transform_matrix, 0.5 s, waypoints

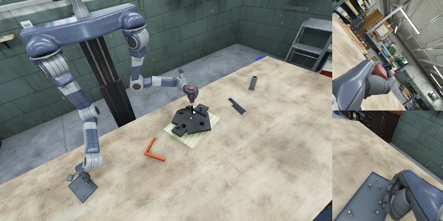R 337 -360 16, 11 -27 -96, -90 -43 2, 1, tips 18 35 107, 19 59 108, 6 43 74, -10 41 65, -21 39 60. L 353 339 247, 64 -76 11, -76 -65 -11, 0, tips 36 -63 102, 19 -34 73, 6 -33 72, -8 -29 67, -21 -29 65. Base. Camera 941 -76 829, -67 30 -68, 50 86 -12
right matrix: 0.420 -0.901 0.108 0.337 -0.859 -0.433 -0.272 -0.360 0.292 0.021 -0.956 0.016; gripper: 0.001; thumb: 0.018 0.035 0.107; index: 0.019 0.059 0.108; middle: 0.006 0.043 0.074; ring: -0.010 0.041 0.065; little: -0.021 0.039 0.060
left matrix: -0.155 -0.755 0.637 0.353 0.013 -0.646 -0.763 0.339 0.988 -0.110 0.110 0.247; gripper: 0.000; thumb: 0.036 -0.063 0.102; index: 0.019 -0.034 0.073; middle: 0.006 -0.033 0.072; ring: -0.008 -0.029 0.067; little: -0.021 -0.029 0.065
base: 0.000 0.000 0.000

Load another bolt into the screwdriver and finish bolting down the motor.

right matrix: 0.428 -0.897 0.109 0.339 -0.856 -0.441 -0.271 -0.355 0.291 0.023 -0.956 -0.002; gripper: 0.000; index: 0.018 0.058 0.108; middle: 0.006 0.043 0.073; little: -0.021 0.039 0.059
left matrix: -0.160 -0.755 0.636 0.352 0.034 -0.649 -0.760 0.340 0.987 -0.100 0.130 0.243; gripper: 0.001; thumb: 0.034 -0.066 0.101; index: 0.022 -0.043 0.055; middle: 0.006 -0.044 0.054; ring: -0.010 -0.043 0.055; little: -0.022 -0.039 0.048
